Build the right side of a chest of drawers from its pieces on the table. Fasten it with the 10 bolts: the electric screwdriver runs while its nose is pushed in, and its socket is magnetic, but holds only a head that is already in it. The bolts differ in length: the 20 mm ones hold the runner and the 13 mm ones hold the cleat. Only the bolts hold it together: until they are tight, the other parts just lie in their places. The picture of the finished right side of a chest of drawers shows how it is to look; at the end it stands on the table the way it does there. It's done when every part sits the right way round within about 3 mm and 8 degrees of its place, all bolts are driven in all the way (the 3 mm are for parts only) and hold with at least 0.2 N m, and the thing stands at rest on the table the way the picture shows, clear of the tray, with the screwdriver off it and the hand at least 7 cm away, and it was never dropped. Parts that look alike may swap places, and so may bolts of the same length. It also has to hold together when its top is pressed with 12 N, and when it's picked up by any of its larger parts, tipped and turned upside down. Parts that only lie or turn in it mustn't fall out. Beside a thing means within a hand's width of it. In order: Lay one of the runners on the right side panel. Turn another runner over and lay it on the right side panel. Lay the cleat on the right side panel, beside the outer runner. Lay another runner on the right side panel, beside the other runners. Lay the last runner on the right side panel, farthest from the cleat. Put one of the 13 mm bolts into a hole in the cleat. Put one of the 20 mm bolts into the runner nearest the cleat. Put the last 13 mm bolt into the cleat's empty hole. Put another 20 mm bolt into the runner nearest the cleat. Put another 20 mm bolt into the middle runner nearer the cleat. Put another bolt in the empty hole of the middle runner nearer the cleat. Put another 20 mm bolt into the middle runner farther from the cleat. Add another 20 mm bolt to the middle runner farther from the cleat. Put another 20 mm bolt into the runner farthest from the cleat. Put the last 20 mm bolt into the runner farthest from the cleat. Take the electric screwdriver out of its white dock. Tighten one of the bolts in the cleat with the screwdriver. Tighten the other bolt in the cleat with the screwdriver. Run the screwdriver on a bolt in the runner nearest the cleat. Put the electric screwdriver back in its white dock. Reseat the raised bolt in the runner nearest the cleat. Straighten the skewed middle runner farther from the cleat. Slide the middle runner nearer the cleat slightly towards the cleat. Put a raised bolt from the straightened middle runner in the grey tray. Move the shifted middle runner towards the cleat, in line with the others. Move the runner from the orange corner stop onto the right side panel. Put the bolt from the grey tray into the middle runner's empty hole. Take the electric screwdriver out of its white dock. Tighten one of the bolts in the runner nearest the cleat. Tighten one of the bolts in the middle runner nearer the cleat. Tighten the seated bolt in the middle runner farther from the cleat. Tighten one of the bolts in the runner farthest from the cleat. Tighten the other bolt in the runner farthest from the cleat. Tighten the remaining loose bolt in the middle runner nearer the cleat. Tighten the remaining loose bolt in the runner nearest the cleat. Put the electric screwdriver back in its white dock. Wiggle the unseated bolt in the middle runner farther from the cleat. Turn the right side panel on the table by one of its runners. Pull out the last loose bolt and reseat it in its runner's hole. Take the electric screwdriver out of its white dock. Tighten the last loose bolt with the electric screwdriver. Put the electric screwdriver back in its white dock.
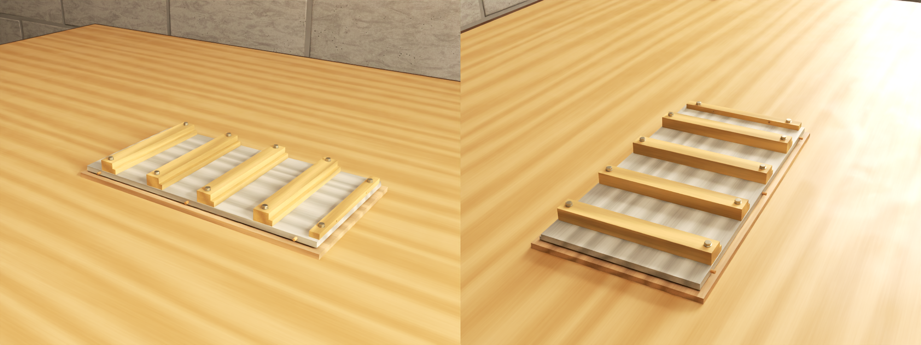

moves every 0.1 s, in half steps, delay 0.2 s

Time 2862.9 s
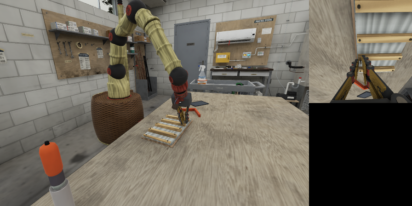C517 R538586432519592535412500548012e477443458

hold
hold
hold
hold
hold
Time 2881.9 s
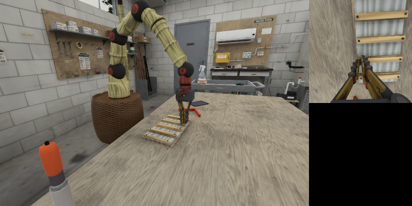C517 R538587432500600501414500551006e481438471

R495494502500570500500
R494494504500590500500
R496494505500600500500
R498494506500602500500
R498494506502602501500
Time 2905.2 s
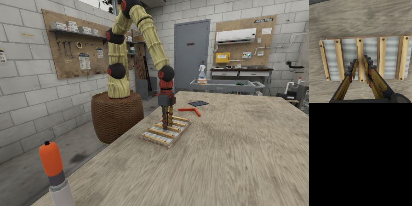C517 R512590425501600500554499584021e469435467

hold
hold
hold
hold
hold
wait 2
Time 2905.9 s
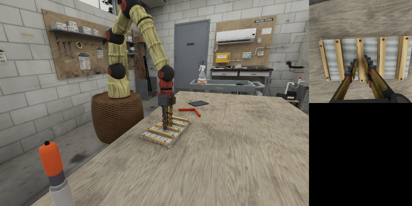C517 R512590425501600500554499584021e469435467

hold
hold
hold
hold
hold
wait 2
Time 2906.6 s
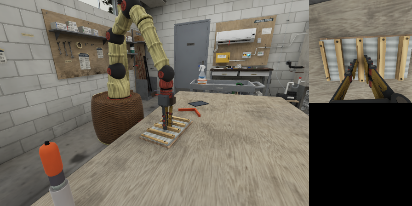C517 R512590425501600500554499584021e469435467

R500496500501496498500
R500496500501492498500
R503496499498484499500
R504496500498478499500
R505496498498474499500
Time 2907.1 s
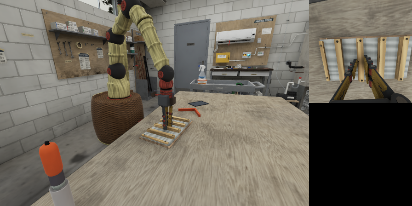C517 R512590424501600501552499586021e469435467

R505498498500468500500
R507496498500468500500
R507496498500470500500
R507496498500472500500
R505498498500472500500
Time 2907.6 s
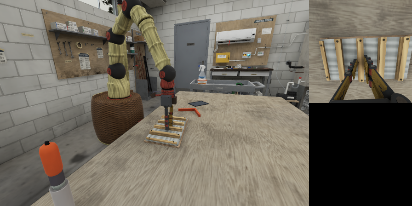C517 R514590424501600500529500596021e470435467

R505496498500470500500
R505496498500470500500
R507496498500472500500
R507496498500472500500
R507496498500472500500
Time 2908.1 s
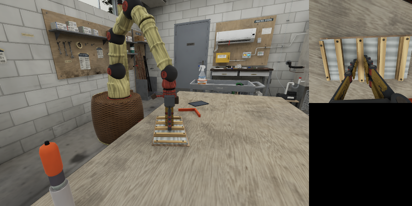C517 R516590423501600500503500600021e471436466

R505496498500472500500
R505498498500470500500
R505498498500470500500
R505498498500472500500
R505496498500472500500
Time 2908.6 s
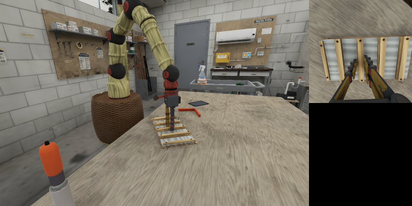C517 R518590422501600501477500597021e472436465

R505496498500470500500
R505496498500470500500
R505498498500474500500
R503498499500480500500
R502498501500486500500
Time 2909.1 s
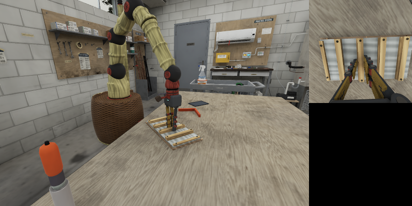C517 R520590421501600501453500588021e473437465

R500498500500488500500
hold
R499498502500494500500
hold
hold
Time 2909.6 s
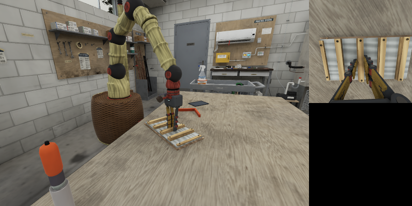C517 R520590420500600501446499584021e474437465

hold
hold
hold
hold
hold
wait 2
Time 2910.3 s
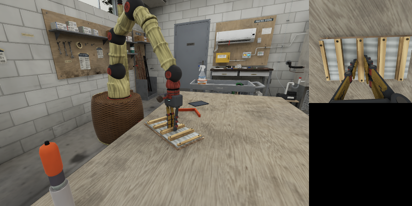C517 R520590420500600501446499584021e474437465

hold
hold
R497498501500496500514
R497498501500496500513
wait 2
R500496500
hold
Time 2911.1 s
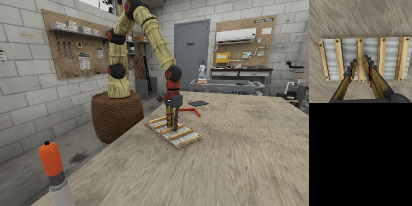C517 R520590420500600501445499584028e474437465

hold
R499494502
R499490502
R497480501
R497472501500500500496
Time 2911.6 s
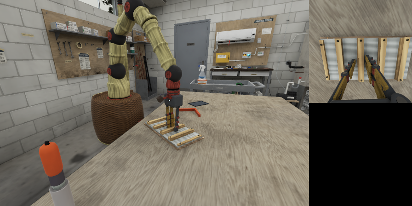C517 R520589420500600501444499583035e474437465

R497462501
R500454500
R500452500500500500506
R500458500
R497468501
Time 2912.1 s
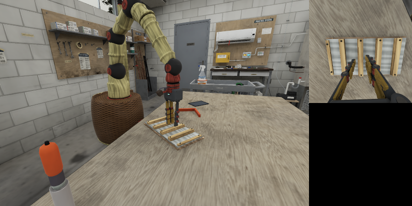C517 R520581420501600501444500583034e470433468

R497476501
R497486501
hold
hold
hold
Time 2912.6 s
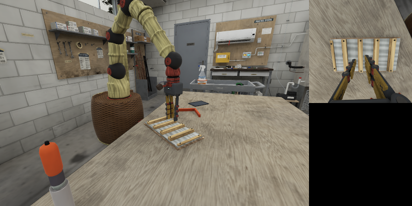C517 R520575420500600501444499583030e467430471

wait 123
R499496504499500502503
R500494506496500505503
R501492513493500512496
R501490520490498520500
R502490522486498527491
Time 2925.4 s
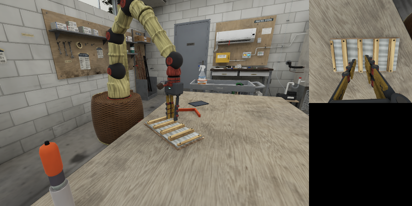C517 R520574421498600499445499583031e468430471

R503490527483498532500
R502490529482500536494
R503490527480498535500
R503490527480498535500
R503492527482498536500
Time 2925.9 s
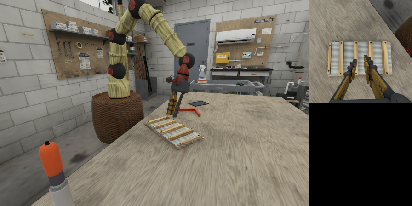C517 R521572428471595486444495583024e477432476

R505494527482498536497
R504496529482498536500
R501496530483498534500
R501498530483498534500
R500500528483498534497
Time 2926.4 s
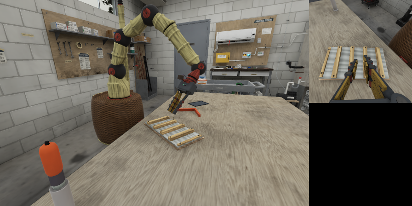C517 R523571435443577470445491583021e493441482

R501504526483498534500
R502504524483500532500
R502504524486500531500
R500504523487500527500
R497506520487500523500
